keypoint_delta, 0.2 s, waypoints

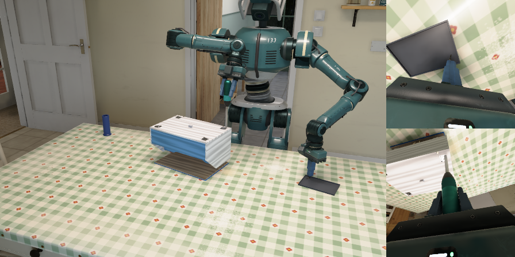R 144 409 1464, -25 90 -37, 83 0 -56, 34. L 507 730 1340, 0 100 0, -41 0 91, 0. Base. Camera 757, 0 36 93, 100 0 0

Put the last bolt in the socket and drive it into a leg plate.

R500509500527499482473499518 L495503497496501505500501497 B500500500
